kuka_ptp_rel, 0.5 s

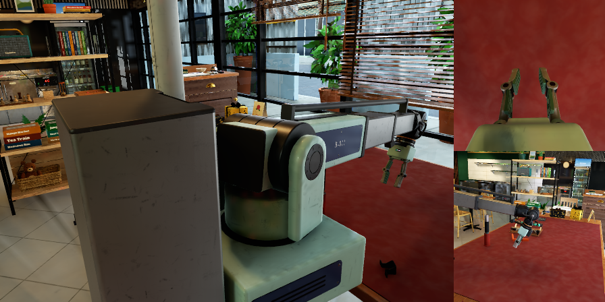R joints -18 82 206 199 6 -107 12, 772 255 92, -41 -4 -91, -10 99 0, 36. Torso joints 685. Base. Camera -269 -438 593, 46 83 -31, 87 -50 -4

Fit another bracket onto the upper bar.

PTP_REL {A1 1.66, A2 -0.35, A3 -21.8, A4 -21.8, A5 1.13, A6 0.04, A7 1.11}
GRIP(42.5)
